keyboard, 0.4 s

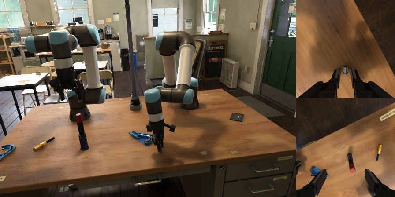R -374 329 876, 0 100 -1, -96 1 29, 85. L 37 613 893, 12 99 -6, -38 -1 -93, 25. Camera 659, -2 37 93, 100 4 0

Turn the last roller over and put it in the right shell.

L> d9 r2 s4 i6 j15
